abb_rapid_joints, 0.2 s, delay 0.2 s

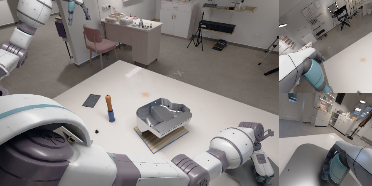R joints 49 26 3 43 -19 -101 126, 659 -703 35, 9 -16 -98, -82 -57 2, 0, tips 24 44 133, 28 67 136, 9 55 79. L joints 69 55 -15 93 58 -102 11, 692 522 599, 0 0 -100, -100 0 0, 119, tips 21 14 152, 30 -130 154, 6 -130 154. Torso joints 560. Base. Camera 16 -441 884, 63 46 -63, 58 -81 -1
T_ROB_R: MoveAbsJ [48.7,25.7,2.8,43.4,-18.9,-101.1,125.8], vmax, fine, tool0;
T_ROB_R: g_MoveTo 0.0;
T_ROB_R: Set_thumb [24.2,44.2,132.6];
T_ROB_R: Set_index [28.1,66.8,135.6];
T_ROB_R: Set_middle [8.6,55.4,78.6];
T_ROB_L: MoveAbsJ [68.9,54.8,-14.9,92.6,58.0,-102.1,11.0], vmax, fine, tool0;
T_ROB_L: g_MoveTo 119.0;
T_ROB_L: Set_thumb [21.4,13.5,151.9];
T_ROB_L: Set_index [29.9,-129.6,153.6];
T_ROB_L: Set_middle [5.8,-130.1,154.5];
Set_torso [560.1];
Set_base [0.0,0.0,0.0];

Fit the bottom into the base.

T_ROB_R: MoveAbsJ [48.0,25.8,2.8,44.8,-18.8,-101.6,125.0], vmax, fine, tool0;
T_ROB_R: g_MoveTo 0.3;
T_ROB_R: Set_thumb [28.3,57.3,126.4];
T_ROB_R: Set_index [30.5,53.8,125.8];
T_ROB_R: Set_middle [8.6,55.1,78.8];
T_ROB_L: MoveAbsJ [68.8,54.9,-14.8,92.6,58.0,-102.1,11.0], vmax, fine, tool0;
Set_base [0.0,-0.1,0.0];
